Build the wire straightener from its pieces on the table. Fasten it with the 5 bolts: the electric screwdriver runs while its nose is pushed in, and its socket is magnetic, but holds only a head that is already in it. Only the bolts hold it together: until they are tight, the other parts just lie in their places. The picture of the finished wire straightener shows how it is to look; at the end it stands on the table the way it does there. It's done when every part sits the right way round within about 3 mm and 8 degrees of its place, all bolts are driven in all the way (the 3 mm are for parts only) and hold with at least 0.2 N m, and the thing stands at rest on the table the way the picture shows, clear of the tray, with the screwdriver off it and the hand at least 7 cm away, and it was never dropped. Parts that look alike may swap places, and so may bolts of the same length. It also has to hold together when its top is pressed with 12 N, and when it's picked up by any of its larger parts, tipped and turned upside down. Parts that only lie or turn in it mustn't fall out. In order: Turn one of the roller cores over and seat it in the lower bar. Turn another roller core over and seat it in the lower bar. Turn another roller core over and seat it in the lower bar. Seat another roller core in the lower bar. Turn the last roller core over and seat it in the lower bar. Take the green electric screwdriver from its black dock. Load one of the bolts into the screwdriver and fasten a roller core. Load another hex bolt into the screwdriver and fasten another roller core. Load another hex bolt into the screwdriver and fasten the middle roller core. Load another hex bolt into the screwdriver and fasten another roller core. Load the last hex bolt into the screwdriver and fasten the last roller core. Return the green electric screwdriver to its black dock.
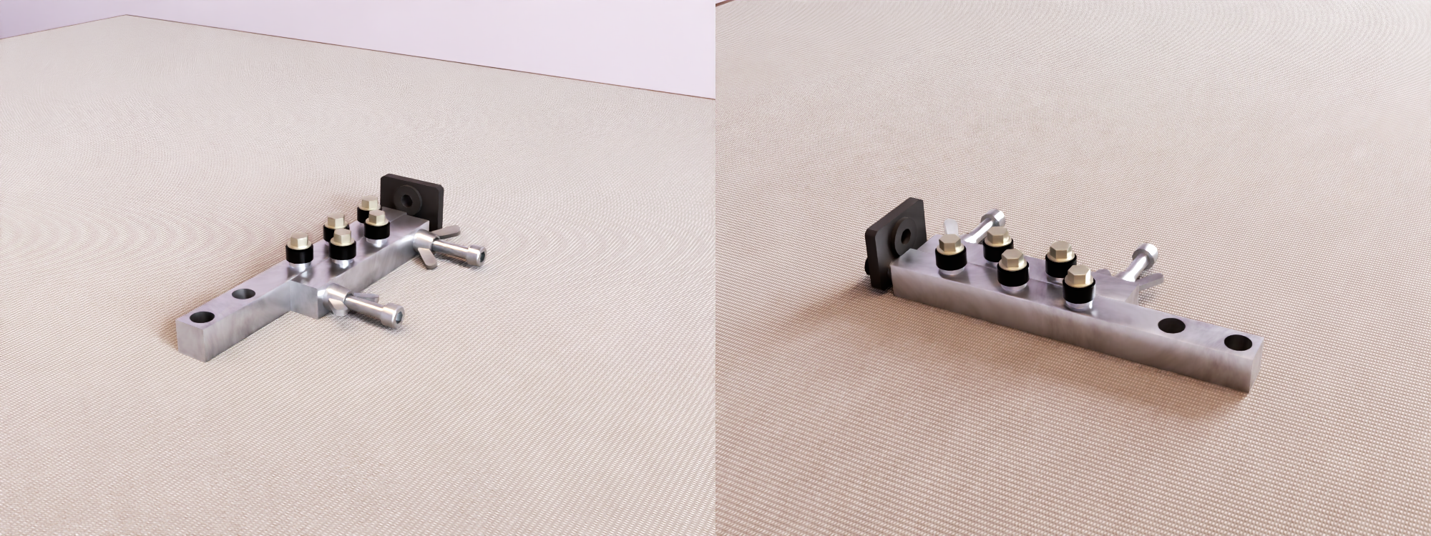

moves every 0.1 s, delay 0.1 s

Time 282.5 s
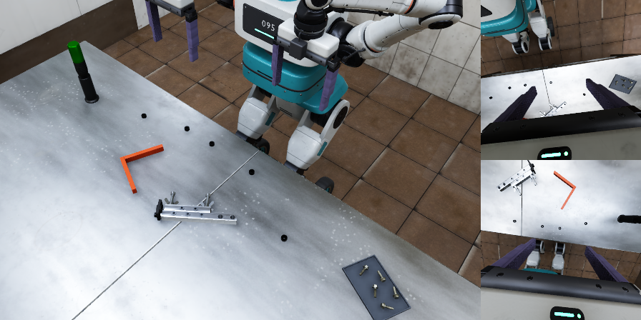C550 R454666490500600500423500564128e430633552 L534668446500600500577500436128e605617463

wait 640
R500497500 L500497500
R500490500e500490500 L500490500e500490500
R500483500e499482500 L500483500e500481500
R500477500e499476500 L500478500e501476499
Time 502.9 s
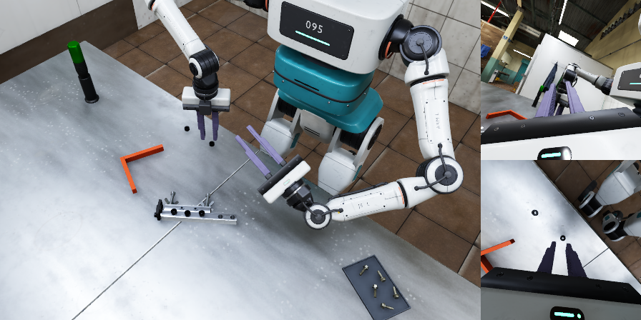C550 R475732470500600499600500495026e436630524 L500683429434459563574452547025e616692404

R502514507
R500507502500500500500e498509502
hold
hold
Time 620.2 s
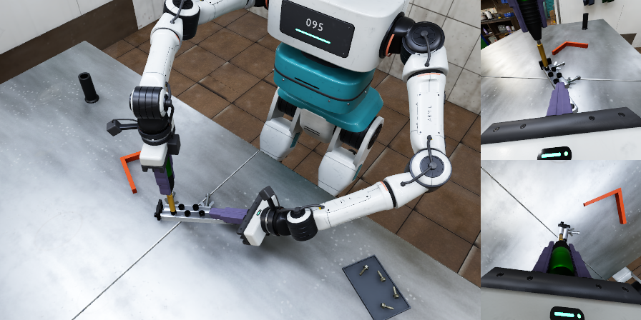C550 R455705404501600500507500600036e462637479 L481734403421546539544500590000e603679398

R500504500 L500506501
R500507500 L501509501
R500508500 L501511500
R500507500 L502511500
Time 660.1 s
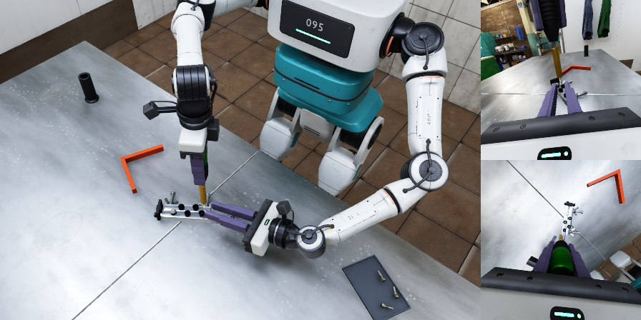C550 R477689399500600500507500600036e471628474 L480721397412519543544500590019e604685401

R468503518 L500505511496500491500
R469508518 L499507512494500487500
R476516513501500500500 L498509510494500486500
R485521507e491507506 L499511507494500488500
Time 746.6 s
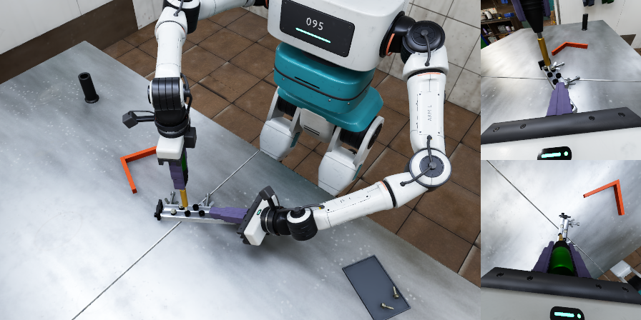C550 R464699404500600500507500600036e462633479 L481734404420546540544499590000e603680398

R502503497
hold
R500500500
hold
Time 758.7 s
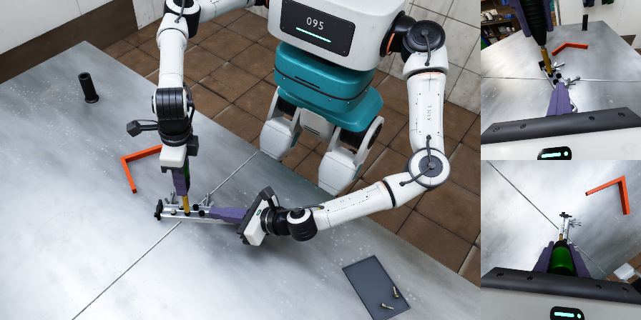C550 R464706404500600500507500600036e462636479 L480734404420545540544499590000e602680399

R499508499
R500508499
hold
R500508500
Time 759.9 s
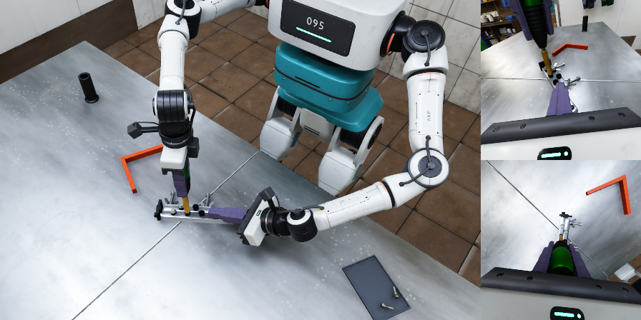C550 R465707404499600500507500600036e462637478 L480734404420544540544500590000e602681399

hold
R499510499 L502511500
R500510499
R500510499
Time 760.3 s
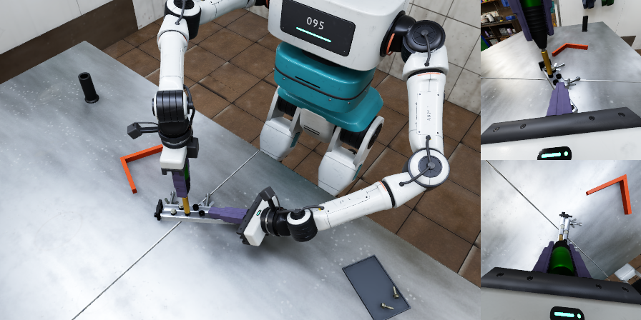C550 R464707404500600500507500600036e462637478 L480734404420544540544500590000e602681399

R500511499
hold
R500512499
hold
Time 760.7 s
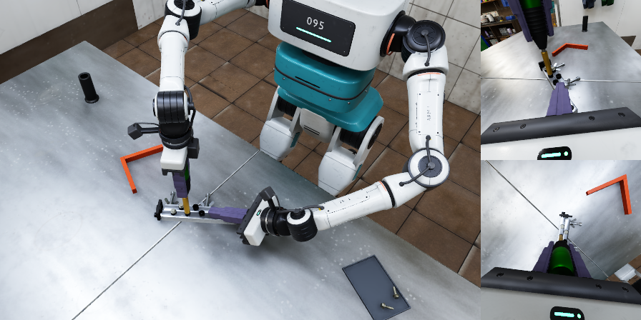C550 R465708404499600500507500600036e462638478 L480734404420544540544500590000e602681399

hold
hold
hold
hold
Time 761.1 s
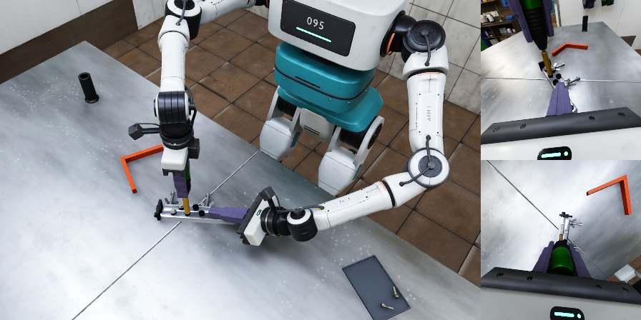C550 R465708404499600500506500600036e462638478 L480734404420544540544500590000e602681399

hold
hold
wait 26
R500507499
R500502499
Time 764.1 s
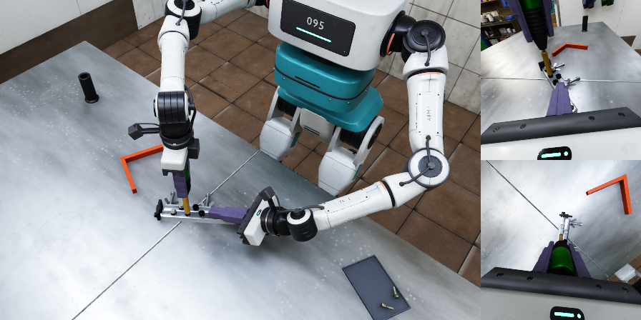C550 R465708404499600500507500600036e462638478 L480734404420544540544499590000e602681399

R500495499
R500489499
R500490499
hold
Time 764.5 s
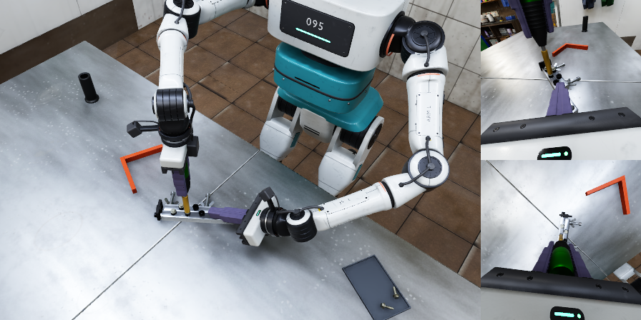C550 R465705403500600500507500600036e462636479 L480734404420544540544499590000e602681399

R500499500
hold
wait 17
R499497499 L503506500
R499491500 L503498499
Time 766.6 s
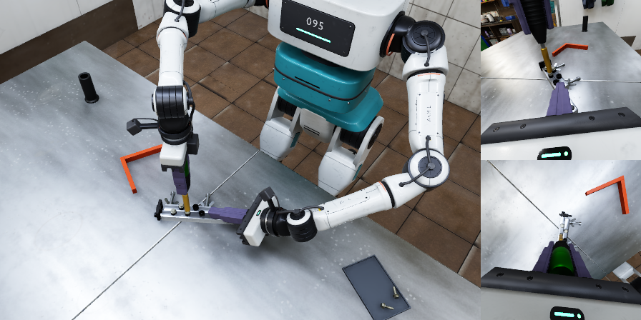C550 R465704404500600500507500600036e462636479 L480734404420544540544499590000e602681399

R499483500 L505488497499500498516
R499475500 L508478495499500498500
R504471499 L519481490498499495500
R510470497 L530489483496498492500
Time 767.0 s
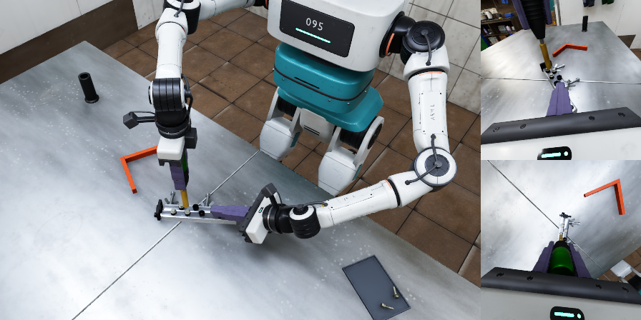C550 R464698404500600500507500600036e463633479 L482730403421547539544499590000e605676397

R518477494 L539496478495498489500
R527487490501501500500 L544499475494498487500
R528497490 L545500474494497486500
R520500493 L545500474494497485500e521470497
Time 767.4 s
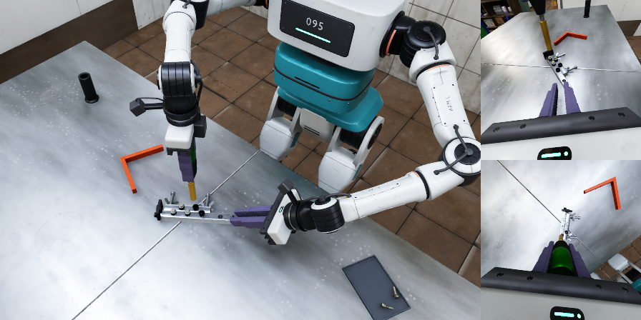C550 R472688401500600501508499600036e469629475 L498727394428561532540499592016e616664393

R510500497 L545499475494497485500
R503499499499500500500 L545498475494497485500
L546497475494497485500
L547497475495497484500
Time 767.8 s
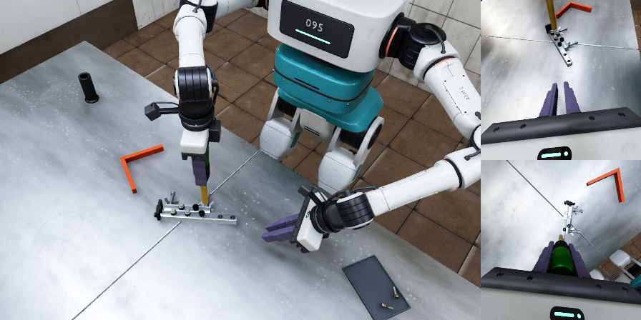C550 R478689399500600501508500600036e472629473 L519726382442578522535499594016e626653393

L548498475495497484500e511482503
L547498474495497484500
L547498474495497484500
L547499475495497484500
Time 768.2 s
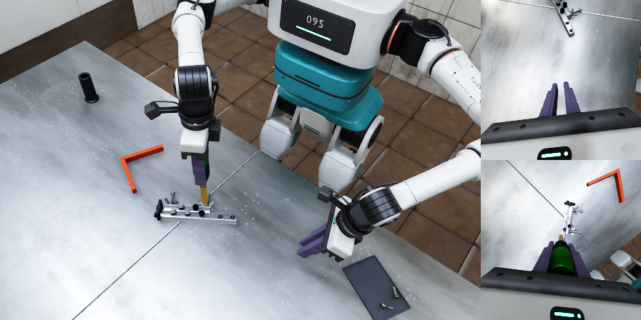C550 R478688399500600500508500600036e472627473 L540725371461591513530499595016e632645394

L547497475495497484500
L547496476496497484500
L547496475496497484500
L547497474496497484500e499492500
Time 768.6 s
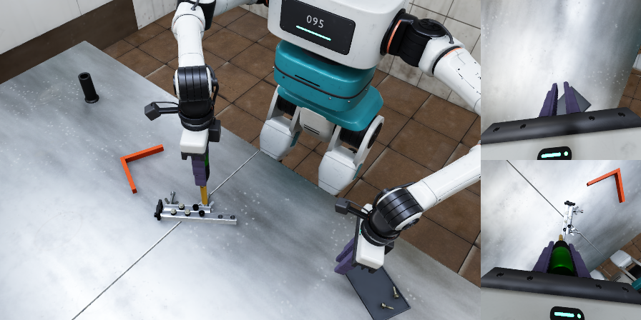C550 R478689399500600500508500600036e472628474 L561724360483598505525499597016e635642396

L545499474496497485500
L542505476497498486500
L536513481498498489500
L527521487498499493500
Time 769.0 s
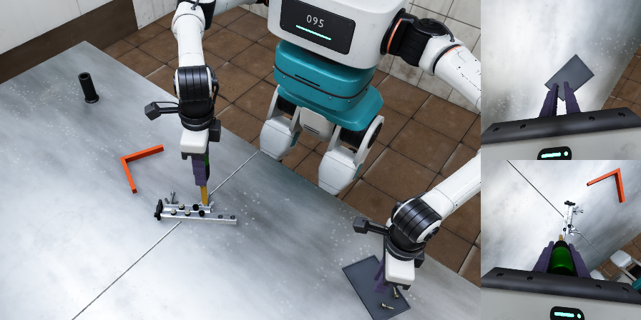C550 R478689399500600500508500600036e472628473 L580724349505600500521499598016e635640395

L517523492498499496500
L508519496
L502511498
L500504500
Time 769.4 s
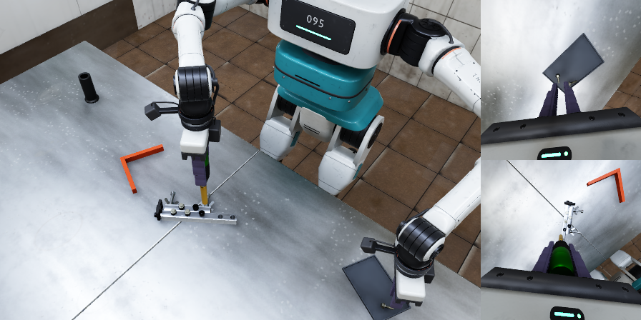C550 R478689399500600500508500600036e471628474 L589733345512599498519499598016e634643395

hold
hold
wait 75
L500501500
L499505499498500501500
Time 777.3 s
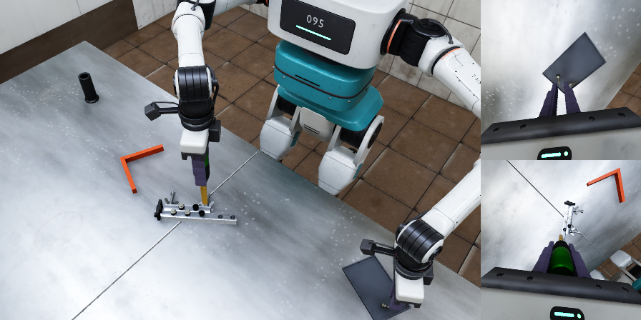C550 R478689399500600500508500600036e472628473 L589734345512599498519500598016e634644395

L498509498495500502500
L499511498494500502500
L499510498494500502500
L499509499496500502500
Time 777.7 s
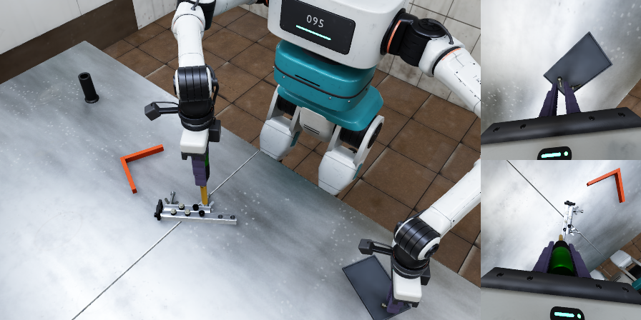C550 R478689399500600500508500600036e472628473 L588738344510599491519507598016e635645396

L500508500
L501505500
hold
hold
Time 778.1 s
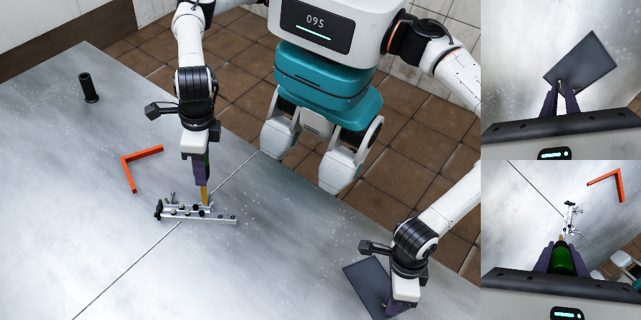C550 R478689399500600500508500600036e472628473 L588740344508599489519510598016e637646396

L500500500500500500484
hold
hold
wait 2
L497500502
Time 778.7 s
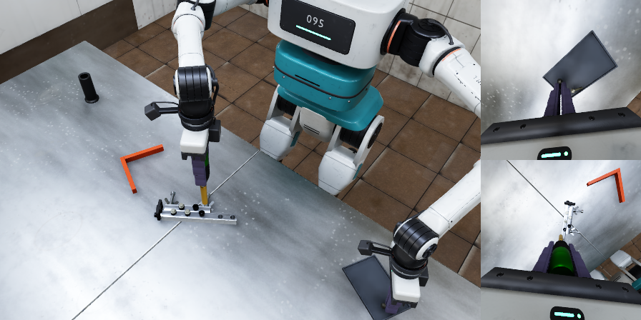C550 R478689399500600500508500600036e472628473 L588740344508599489519510598004e637646396

L494500504500500500511
L495500504
hold
hold
